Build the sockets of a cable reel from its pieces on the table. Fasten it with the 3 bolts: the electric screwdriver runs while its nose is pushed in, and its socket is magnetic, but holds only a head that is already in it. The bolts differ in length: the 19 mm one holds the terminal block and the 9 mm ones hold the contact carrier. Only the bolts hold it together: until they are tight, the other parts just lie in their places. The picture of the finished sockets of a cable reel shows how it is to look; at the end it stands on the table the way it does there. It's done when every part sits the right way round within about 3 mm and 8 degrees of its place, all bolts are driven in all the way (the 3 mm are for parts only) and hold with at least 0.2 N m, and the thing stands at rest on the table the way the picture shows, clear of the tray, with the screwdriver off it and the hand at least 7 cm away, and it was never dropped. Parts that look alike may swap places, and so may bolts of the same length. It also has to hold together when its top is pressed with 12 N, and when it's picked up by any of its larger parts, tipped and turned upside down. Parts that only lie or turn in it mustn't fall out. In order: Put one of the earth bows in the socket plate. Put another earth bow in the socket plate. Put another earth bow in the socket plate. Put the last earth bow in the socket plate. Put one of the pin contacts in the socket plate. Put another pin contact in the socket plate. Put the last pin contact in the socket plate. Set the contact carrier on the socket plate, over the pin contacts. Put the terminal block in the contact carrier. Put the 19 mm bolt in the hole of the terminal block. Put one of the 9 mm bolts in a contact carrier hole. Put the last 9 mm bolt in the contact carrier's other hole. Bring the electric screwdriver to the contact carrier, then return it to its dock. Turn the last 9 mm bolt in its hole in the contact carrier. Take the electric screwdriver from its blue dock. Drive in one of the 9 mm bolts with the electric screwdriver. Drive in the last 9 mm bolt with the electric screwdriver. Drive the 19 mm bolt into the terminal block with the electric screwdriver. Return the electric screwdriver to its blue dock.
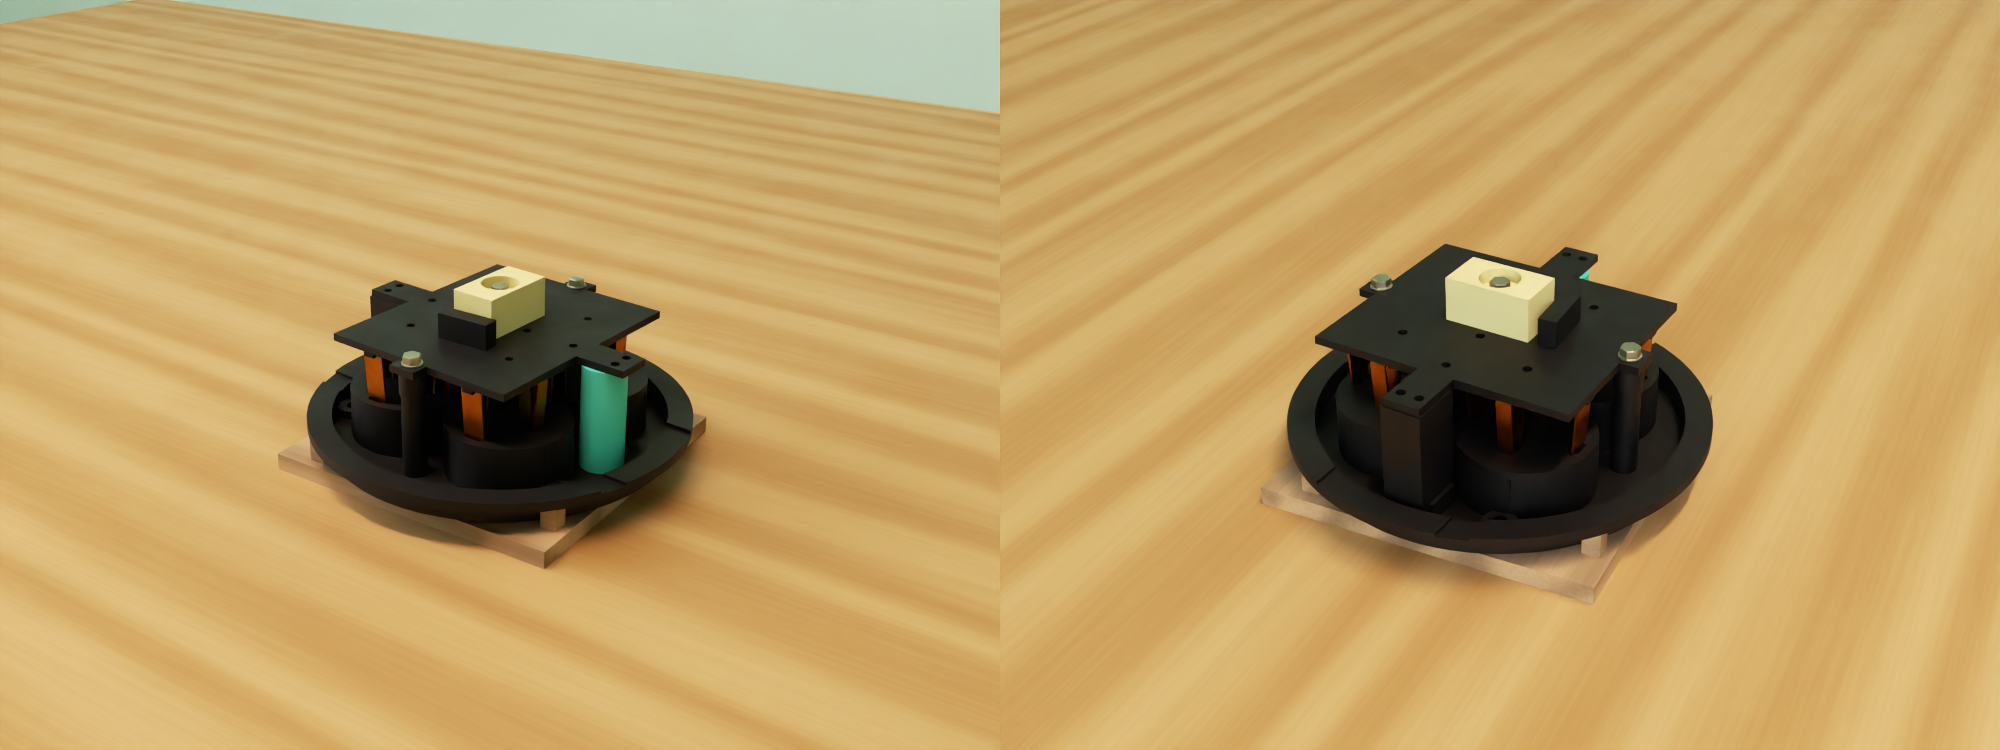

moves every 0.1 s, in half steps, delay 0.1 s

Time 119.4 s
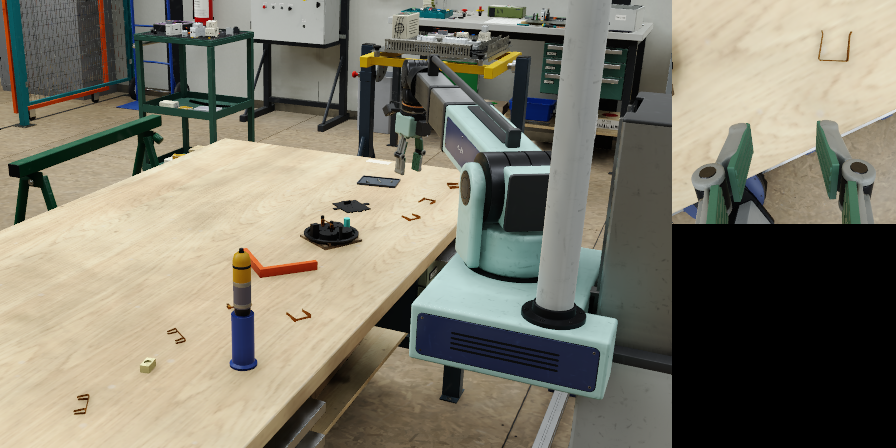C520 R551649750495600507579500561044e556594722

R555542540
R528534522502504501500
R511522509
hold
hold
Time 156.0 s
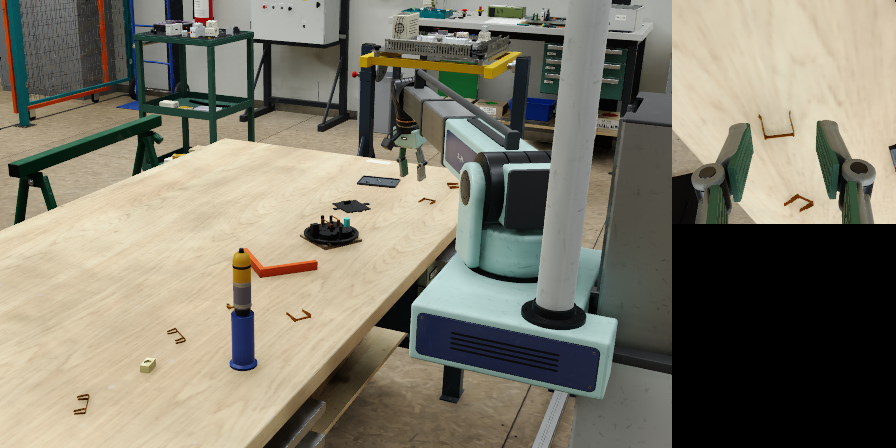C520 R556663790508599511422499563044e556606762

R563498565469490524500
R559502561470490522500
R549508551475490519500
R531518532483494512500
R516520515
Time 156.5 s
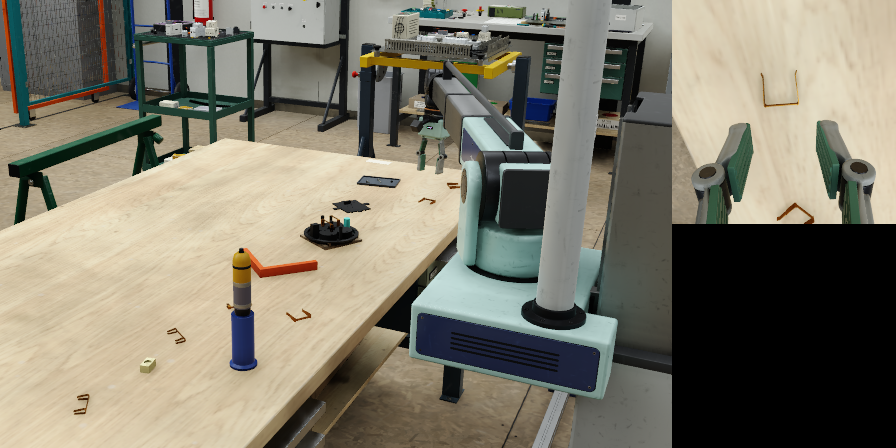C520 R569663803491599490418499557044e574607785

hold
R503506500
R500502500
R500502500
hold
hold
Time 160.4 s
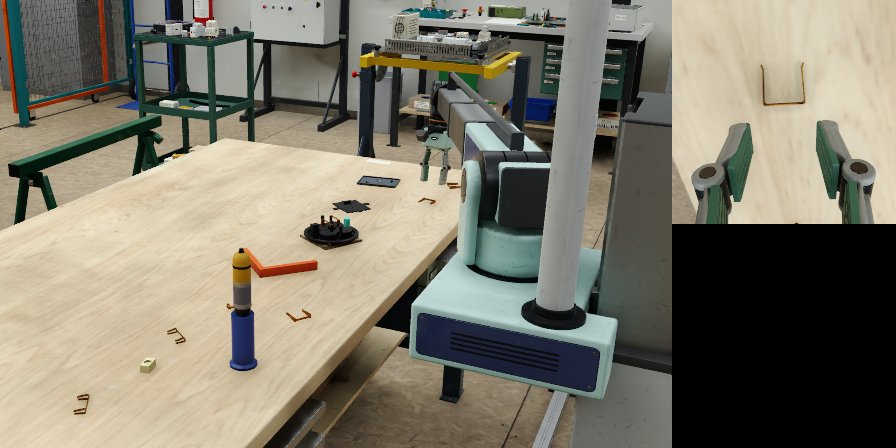C520 R569676804491599488417499556044e575620786

R498538496
hold
hold
hold
hold
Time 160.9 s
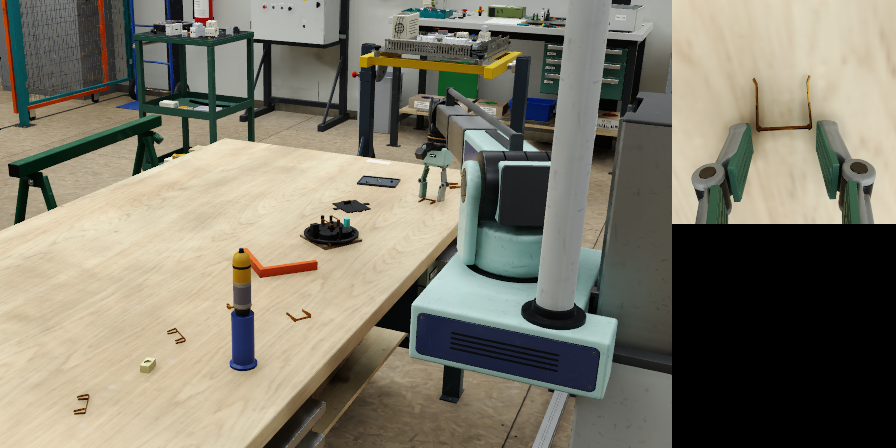C520 R569683803491599488417499556044e574624785

hold
hold
hold
hold
hold
hold
R500500500500500500487
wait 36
R500496500
R500486500
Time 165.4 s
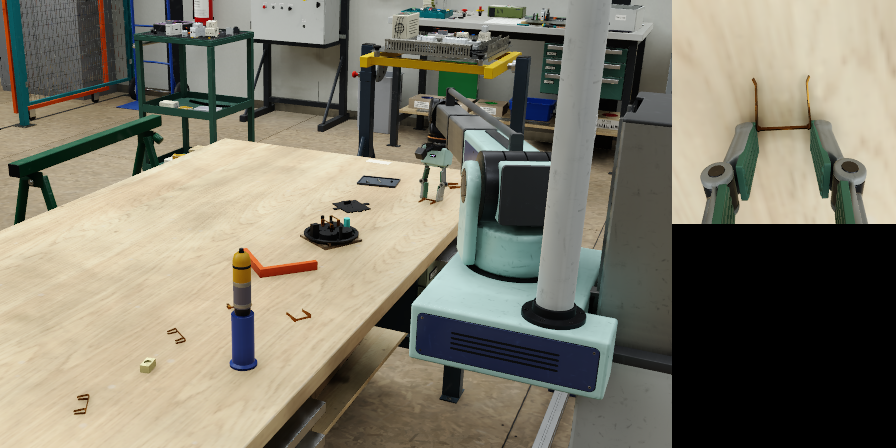C520 R569683803491599488417499556036e574624785

R496472499500506500500
R484458495501522498500
R471450492501542498500
R459450488501556498500
R453454486501566498500
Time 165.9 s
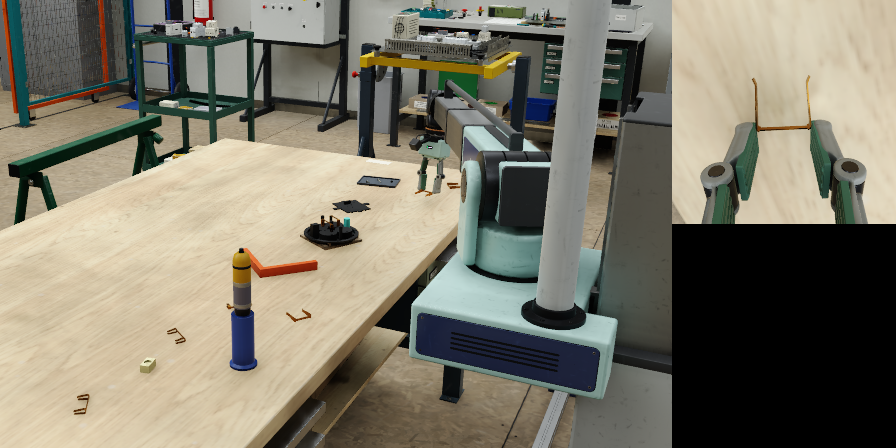C520 R565675802489599491430499571036e572617783

R450458486501568498500
R451458485501570498500
R451460485501570498500
R451462482501572498500
R448466482501572498500
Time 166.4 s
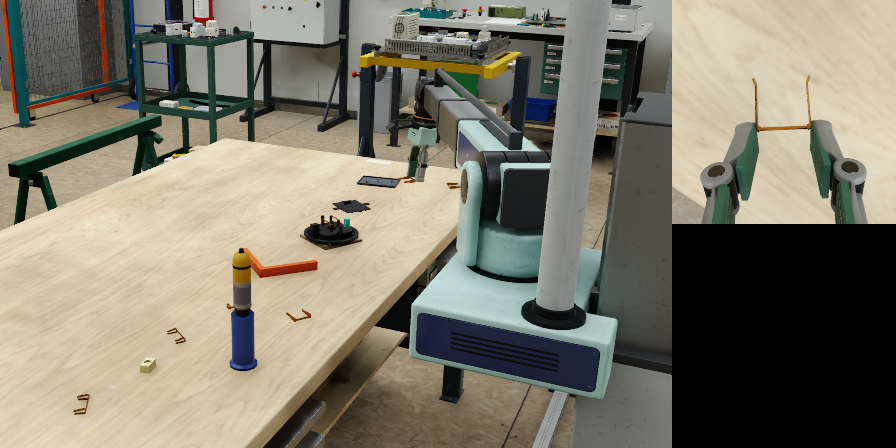C520 R555666799488599498474499596036e563609775

R451466482501570498500
R451466482500570497500
R452468480499570494500
R452472477498570493500
R454476474497570490500
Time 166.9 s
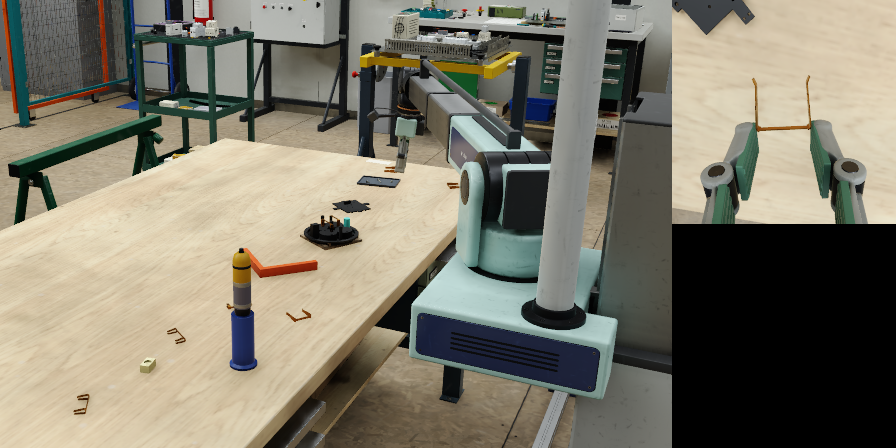C520 R544659795491600504525499597036e552602768

R453478473496570489500
R454478471494570488500
R455480470491570488500
R456482465487570487500
R454486464484570488500
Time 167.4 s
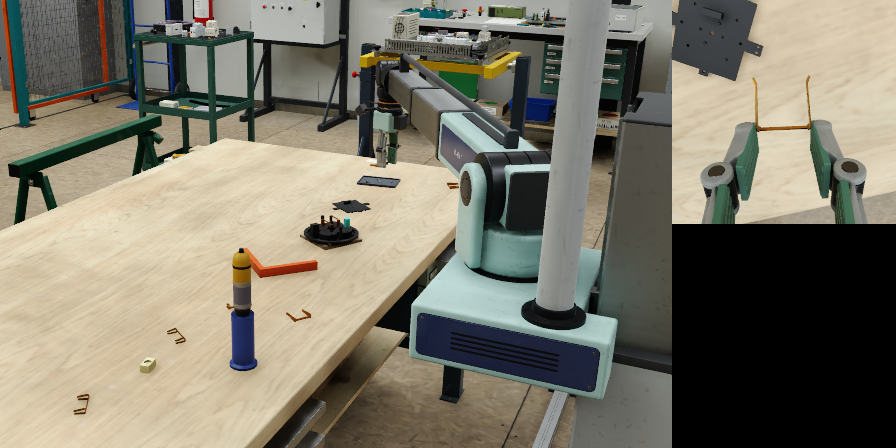C520 R535655789501600501570499571036e539598764

R452488460483568489500
R454490459481568488500
R452490457480566490500
R452492457476566491500
R453494456474566495500
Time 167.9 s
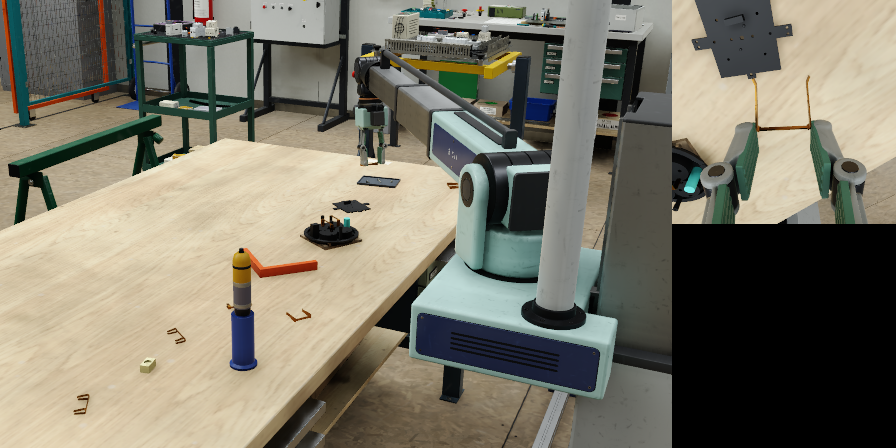C520 R525652780506599485596499529036e527597764

R453498456472566496500
R453500453473566499500
R454500451472566501500
R454500449469566504500
R455500447468564508500
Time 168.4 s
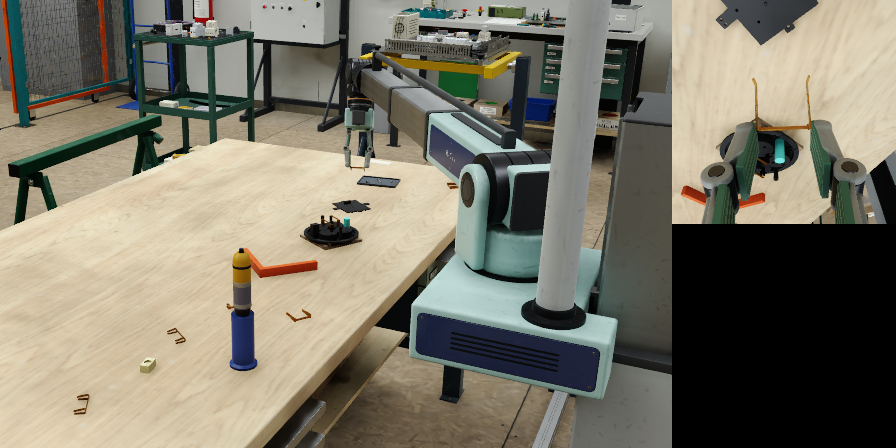C520 R515652769494593465598499481036e524599765

R455502447467562513500
R456502445468560515500
R455502444467560520500
R456502443467558523500
R458504440466556527500
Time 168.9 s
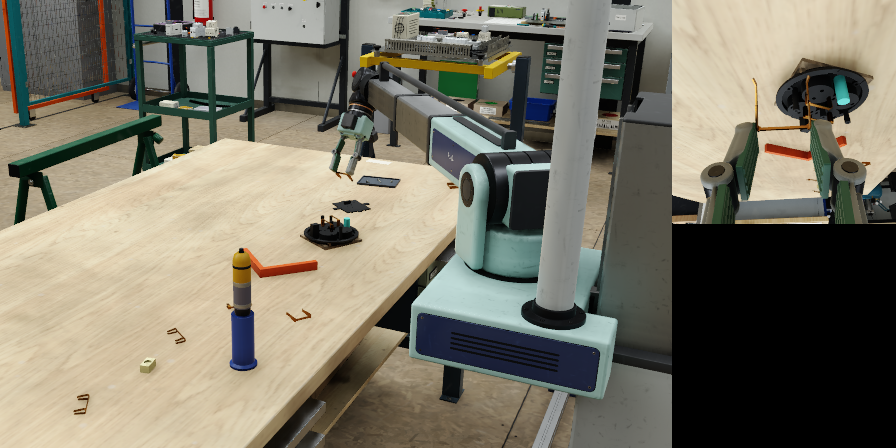C520 R505653757465581452580499440036e531606760

R461506436465550531500
R466508433466544537500
R474512429464536543500
R481516427466528547500
R487520426466520550500
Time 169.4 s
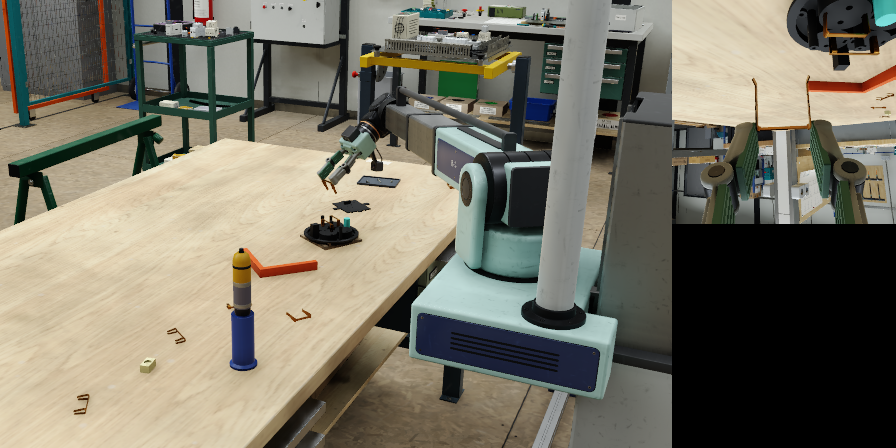C520 R498655743432554450559499419036e542622747

R490522429466514550500
R493522434470510548500
R495522445474508543500
R497522462482504529500
R497520478489502517500
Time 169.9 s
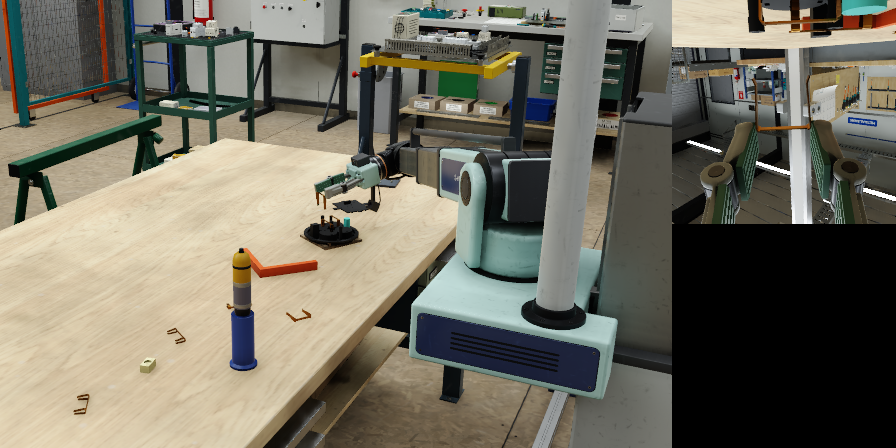C520 R497659730416518449552500414036e548644735

R499514489
hold
hold
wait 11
R500504500
R500518500
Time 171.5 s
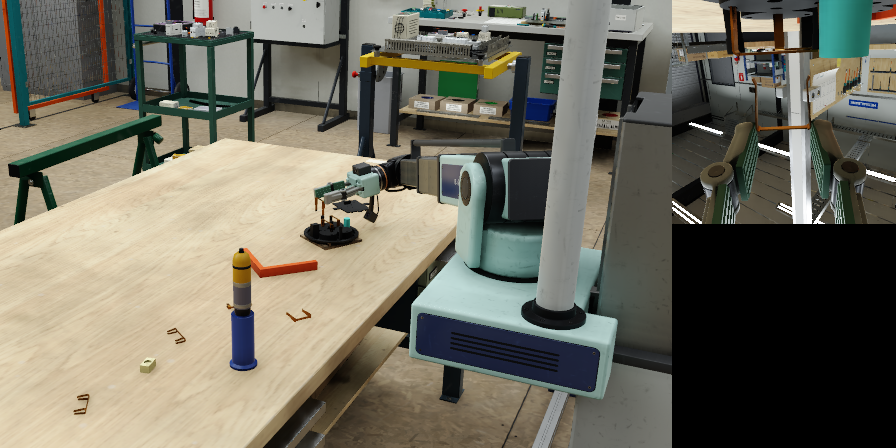C520 R496661728415514449552499414036e548647734

R500540500500500497500
R500552500
R500542500
R500522500
hold
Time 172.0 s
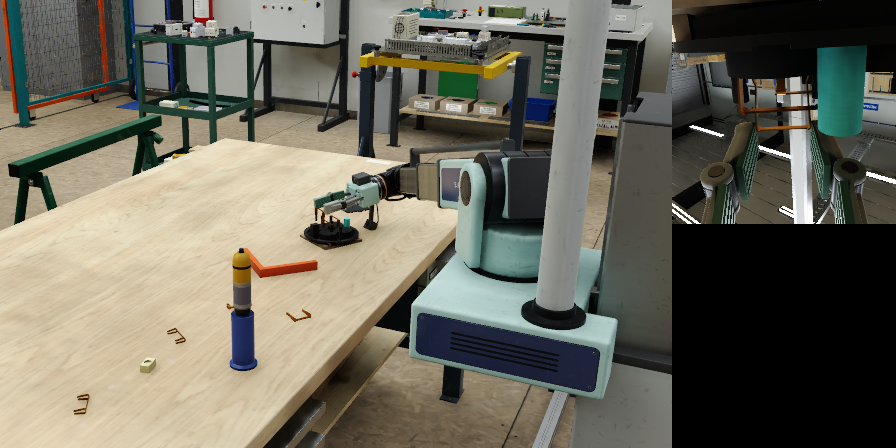C520 R496669728416515449552499414036e548653734

hold
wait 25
R500502500
R500504500
R500508500
R500508500
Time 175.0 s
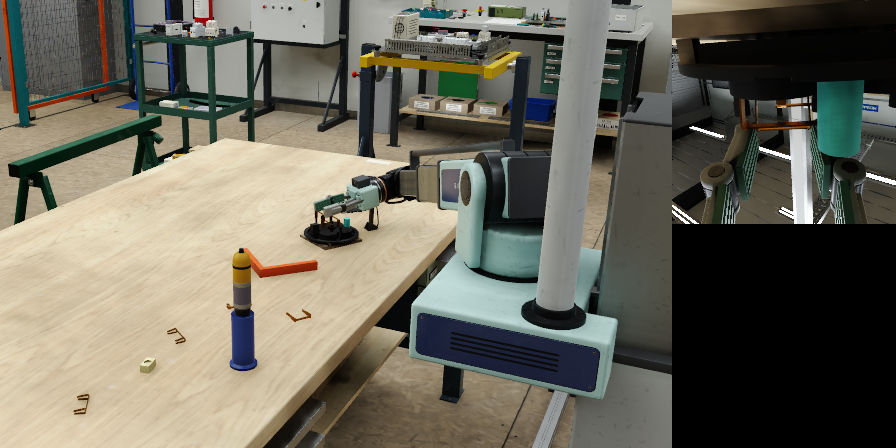C520 R496670728416515449552499414036e548654734

hold
R500500500
hold
hold
hold
hold
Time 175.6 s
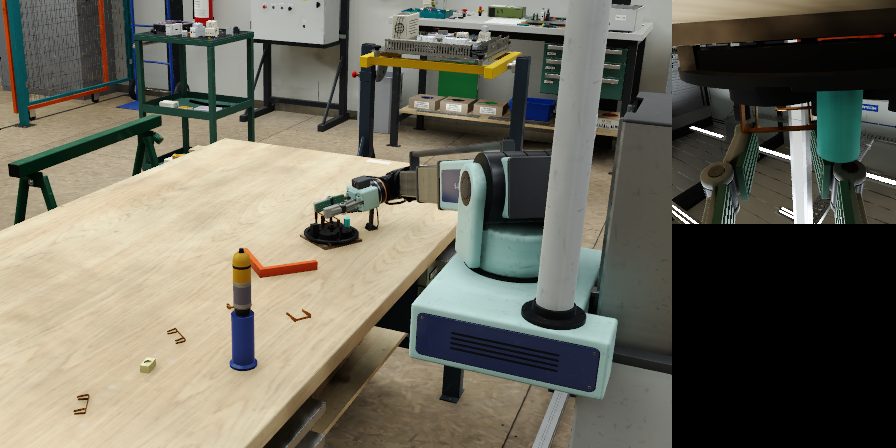C520 R496670728416515449552499414036e548654734

hold
hold
hold
hold
hold
R500498500
R500496500
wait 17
R500500500499500502500
hold
hold
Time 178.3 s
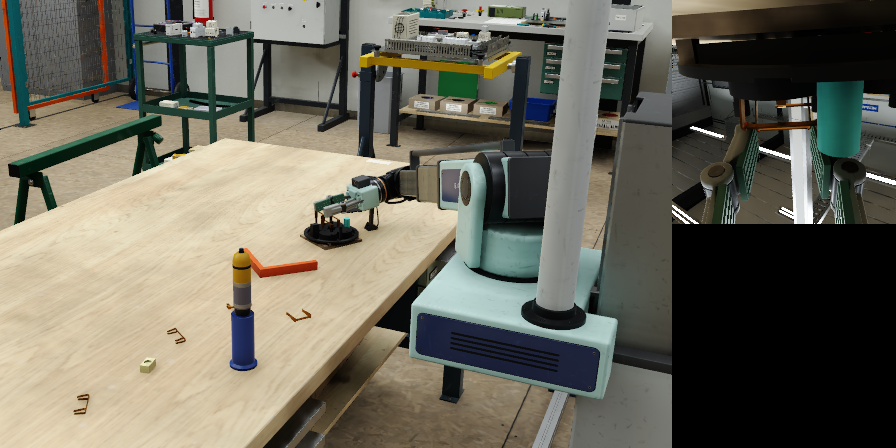C520 R496669728415515449552499414036e548654734

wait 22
R500502500
R500506500
R500508500
hold
hold
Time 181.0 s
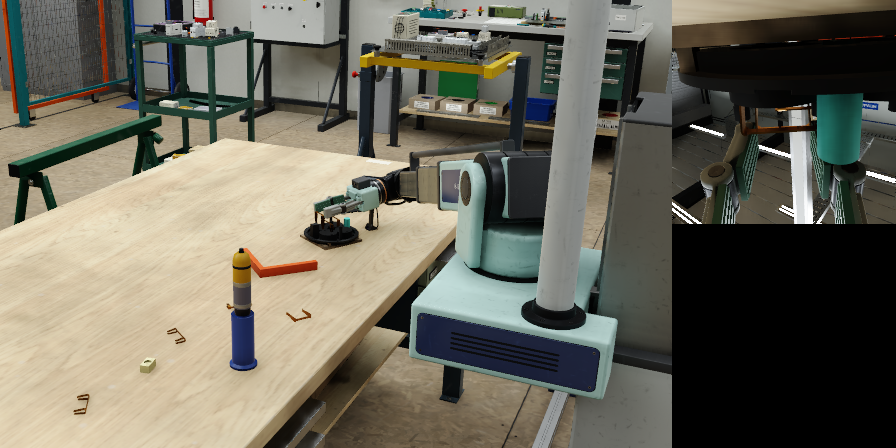C520 R496670728415514449552498414036e548655734

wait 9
R500502500
R500506500
R500508500
R500508500
R500506500
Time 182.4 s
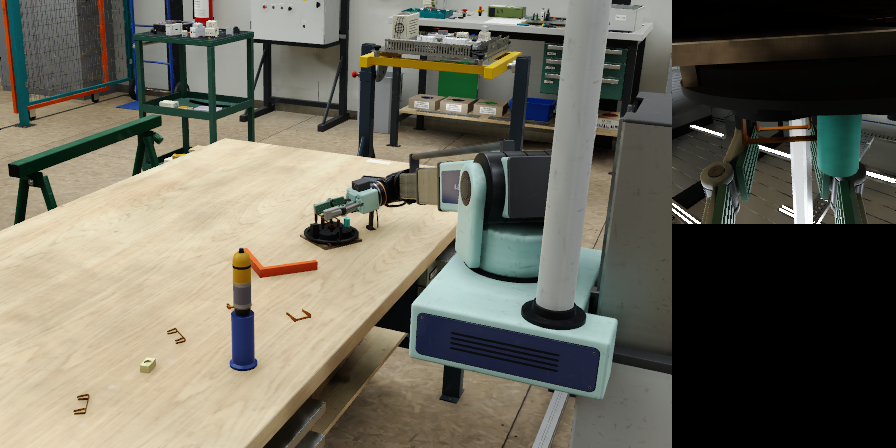C520 R496671728415514449552498414036e548656734

R500506500
hold
R500502500500500500515
R500500500500500500506
hold
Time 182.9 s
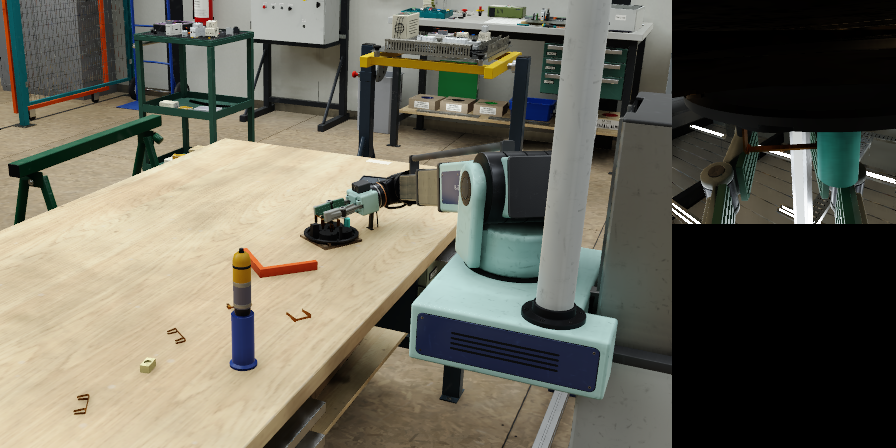C520 R496672728415514449552499414036e548657734

hold
hold
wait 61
R500498500
R500480500
R500456500500500500505
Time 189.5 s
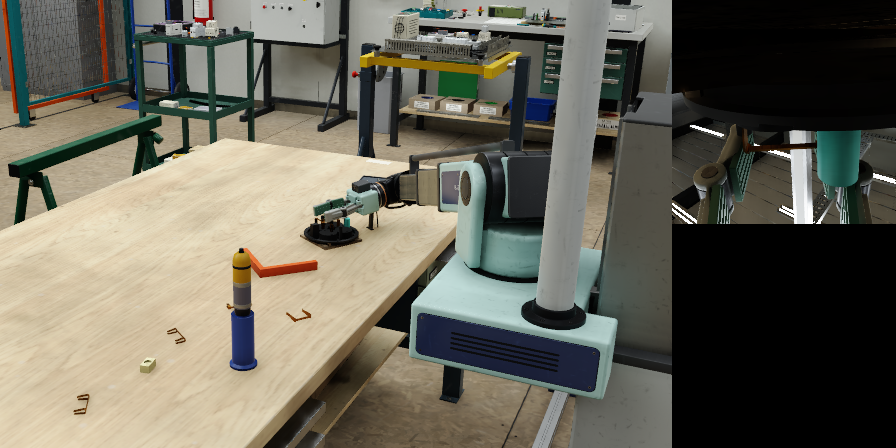C520 R496672728415514449552498414042e548656734

R500436500
R500430500
R500448500500500500497
hold
hold
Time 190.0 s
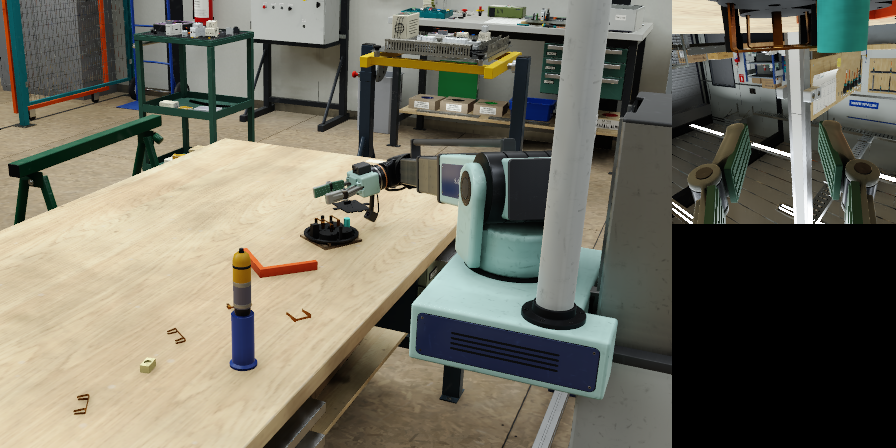C520 R496660728415515449552499414046e548646733

R500498500
hold
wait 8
B500498500
B500491500
R500500500 B500480500
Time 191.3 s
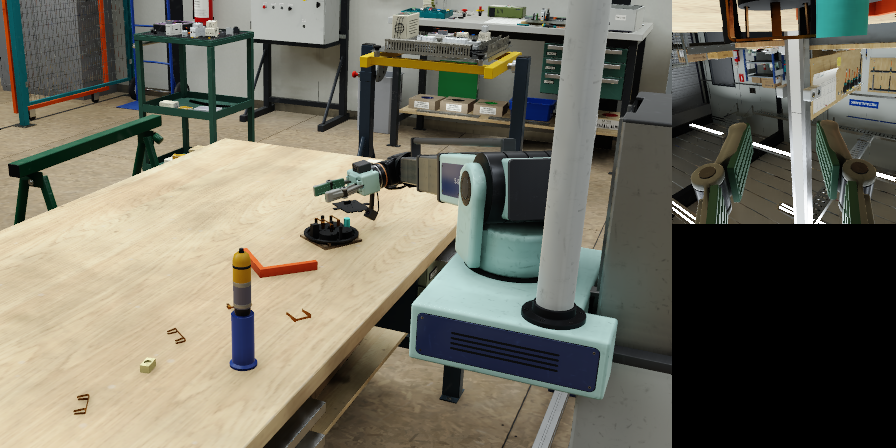C520 R497660728415515449552499414044e549646735

B500469500
B500460500
B500452501
B500445501
B500439500
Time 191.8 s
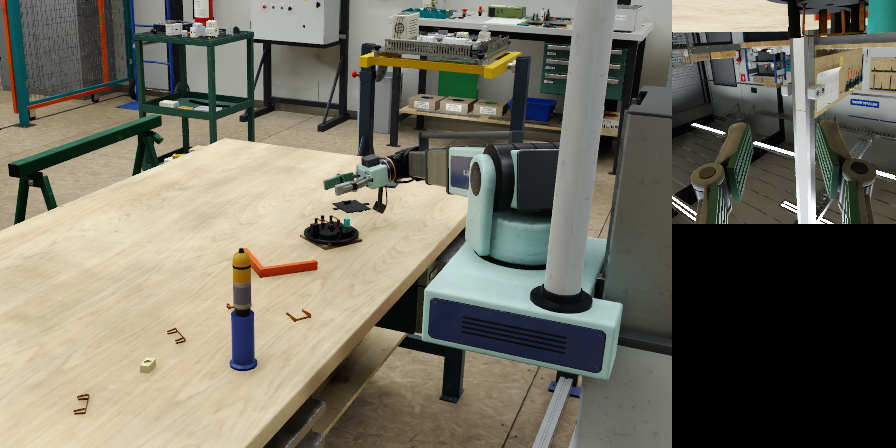C520 R505660746416515449552499415044e558645755

B500435500
B500433501
B500432501
B500432500
B500434500
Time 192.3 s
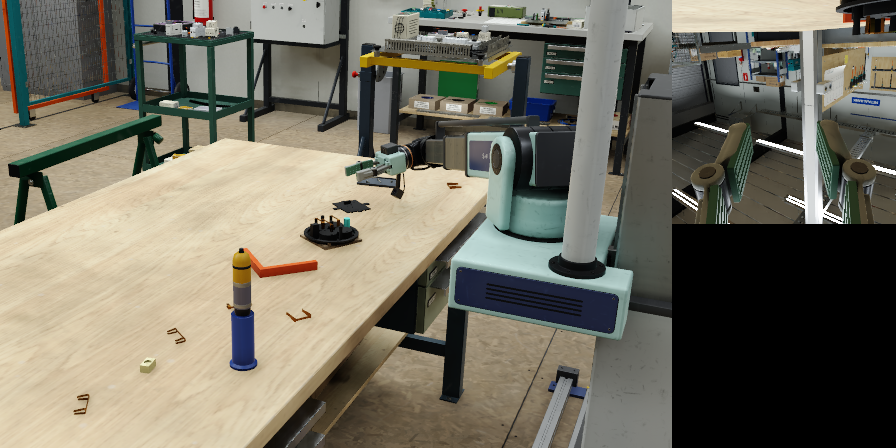C520 R519660779416515448552499415044e572645788

B500438501
B500443501
B500450500
B500458500
B500467500
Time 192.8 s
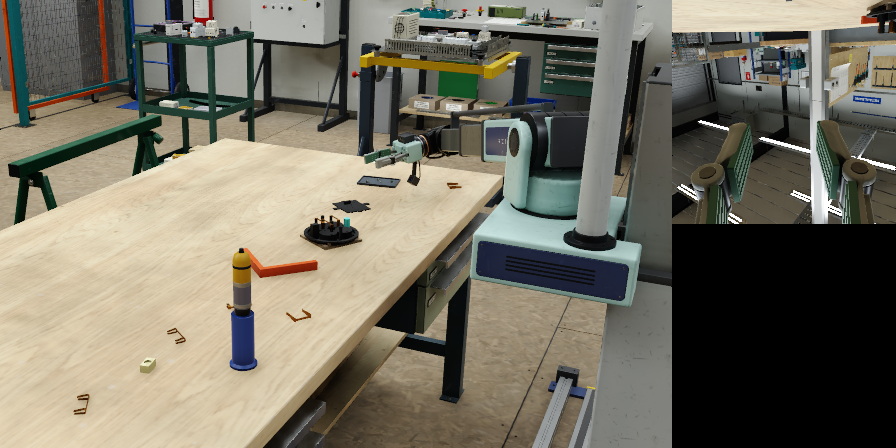C520 R532660807416515448552498415044e584646814

B500477500
B500487500
hold
hold
hold
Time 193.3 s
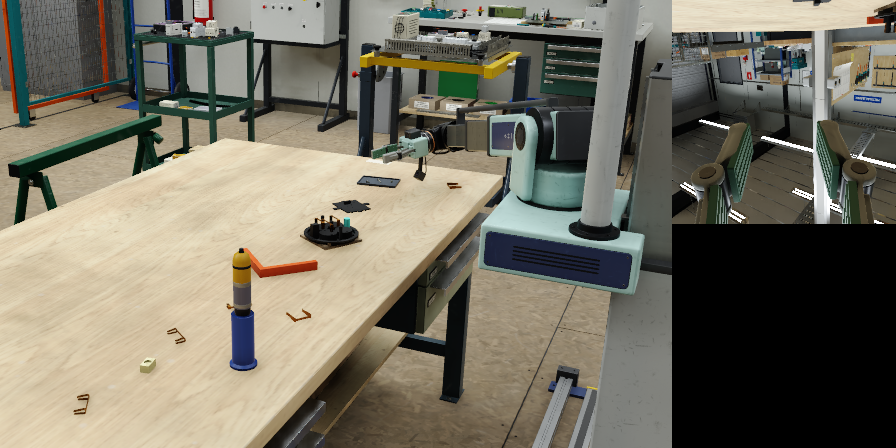C520 R535660815416515448552499415044e587646820

hold
hold
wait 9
R498500493501498498500
R496500482502496497500
R491500457506490492500
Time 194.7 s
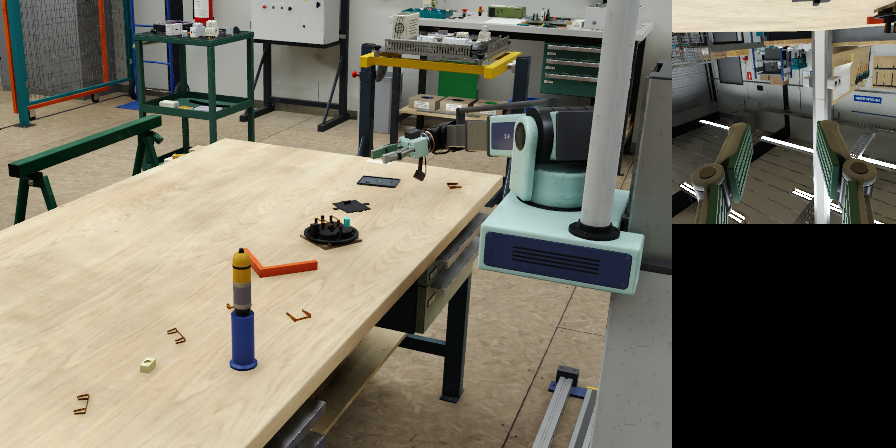C520 R535660814416515448553499415044e586645819

R486500428508484486500
R479502401511478483500
R475502386515474481500
R475504381518472481500
R474502378519472479500
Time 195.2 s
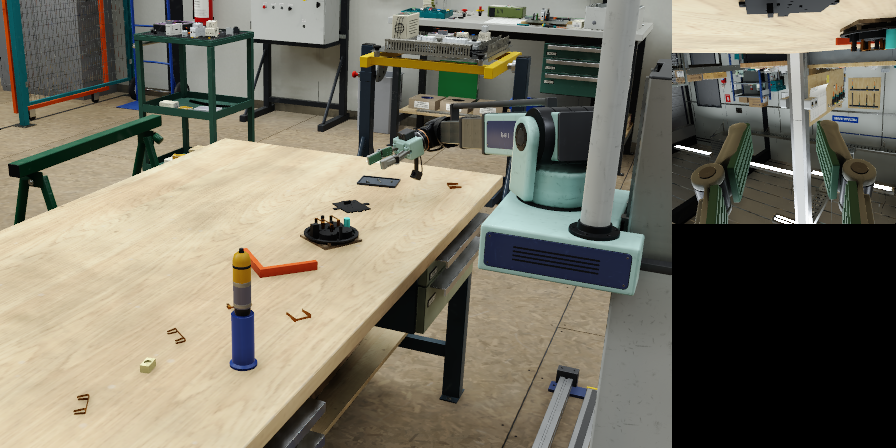C520 R531660797426528439563499423044e577638806

R476502379518472481500
R476502379519472482500
R475502381519472482500
R475502381521472483500
R473500382521472483500
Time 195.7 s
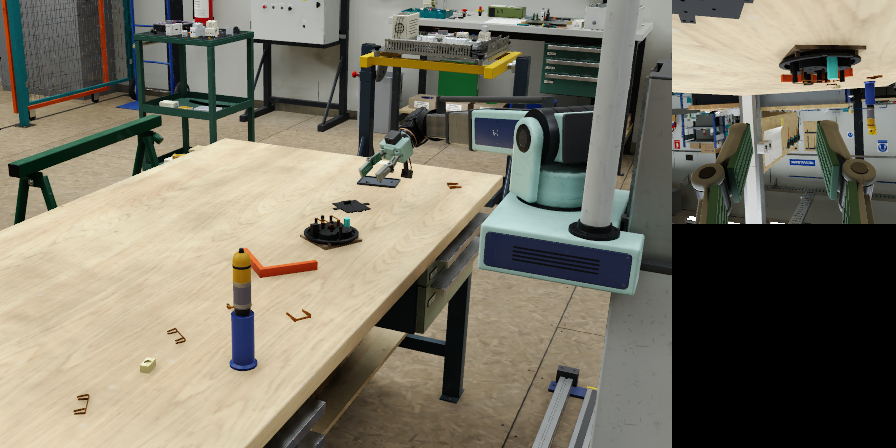C520 R526661771445546431578499437044e564629785

R474500385521472486500
R475500386521472486500
R477502385523472487500
R477502385523474487500
R475502386523474490500
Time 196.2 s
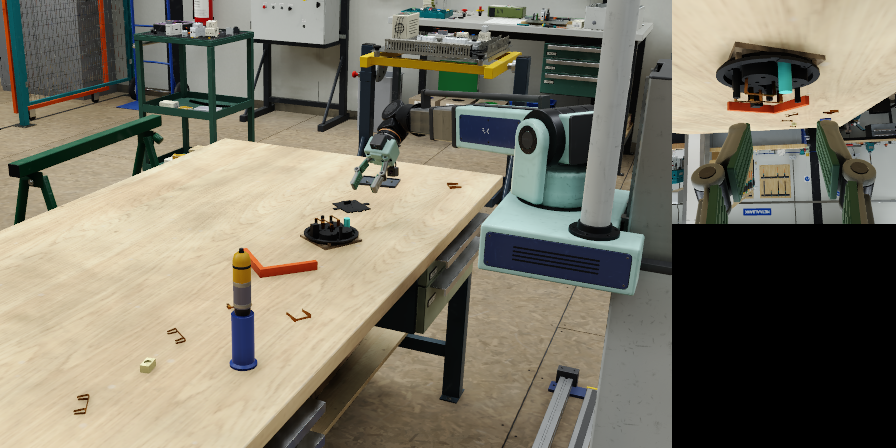C520 R520661746465562430589499454044e551621761

R476502389523474490500
R477504387522474492500
R477504387523474493500
R476502389523474493500
R474502390525474494500
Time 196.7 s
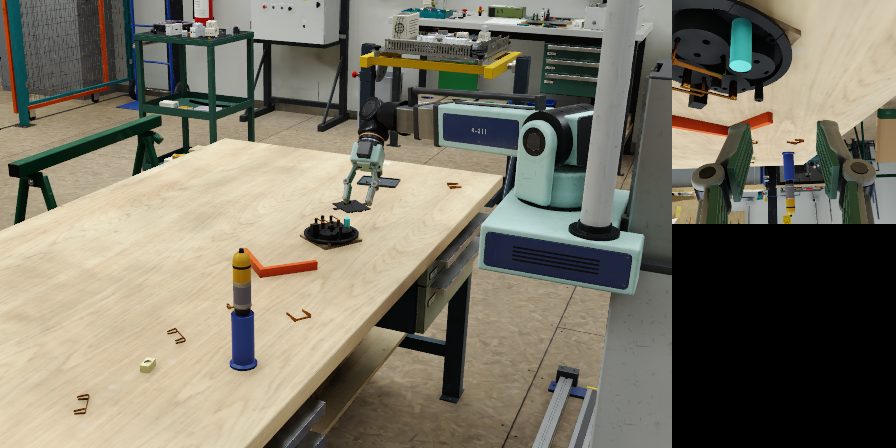C520 R515662722483576437596499472044e540615736

R474502390524474496500
R477502390524474496500
R476502389524474499500
R474500390524474499500
R474498390523474500500
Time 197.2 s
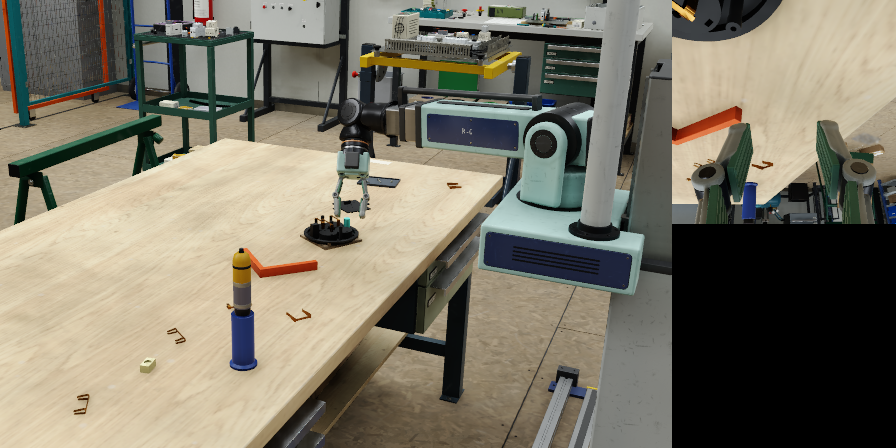C520 R510662698497587450600499491044e531610709

R475498393523474500500
R475500393524476501500
R475500393524476501500
R474500390523476503500
R473500392522474505500
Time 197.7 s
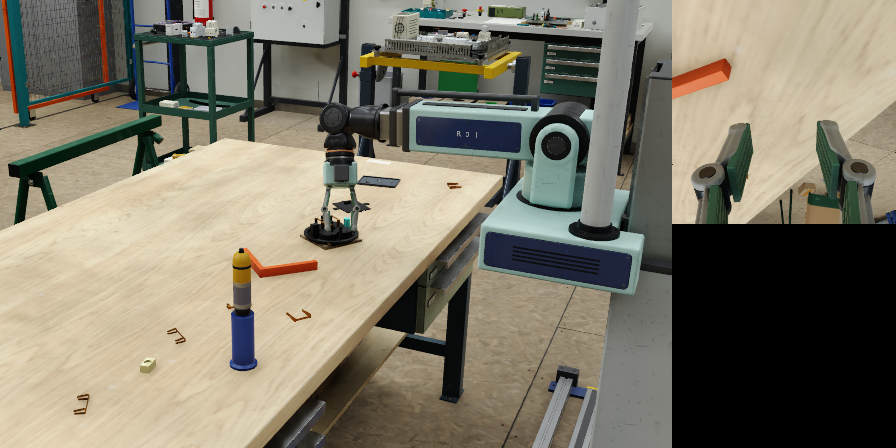C520 R504662675505594467599499510044e524607682

R473500392523474506500
R473500392523474506500
R474500390522474507500
R474500390522474507500
R474500390521474509500
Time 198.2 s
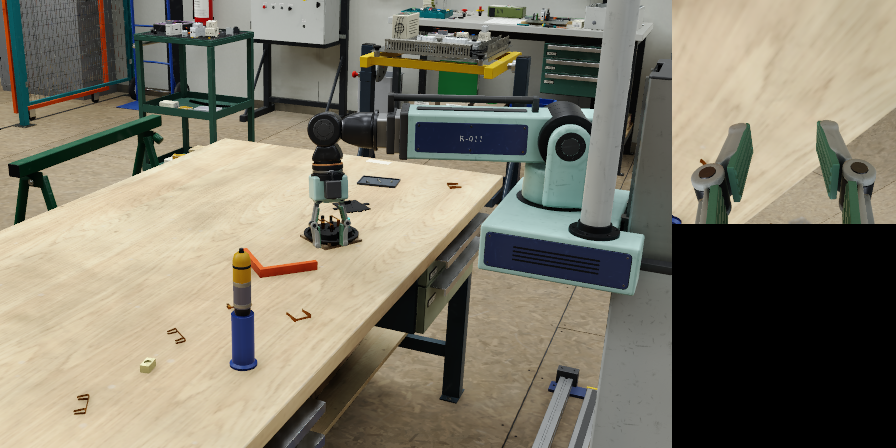C520 R499662652505599486596499529044e520605656

R473500392523474510500
R473500389523474510500
R473502389521474512500
R473502386521474512500
R473506392518476512500
